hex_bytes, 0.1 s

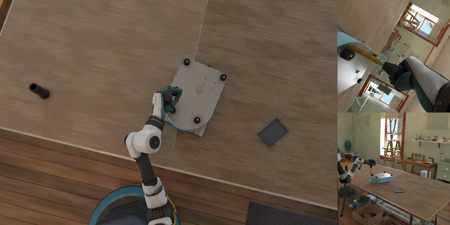R 37 1030 270, 83 25 49, -52 5 85, 0, tips 15 44 121, 21 49 124, 4 46 123, -13 47 121, -27 49 109. Base. Camera 1259, 0 98 19, 100 0 0

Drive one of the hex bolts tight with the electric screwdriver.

800800800800800800FFF800800800800800800800800800800800800800800800800800800
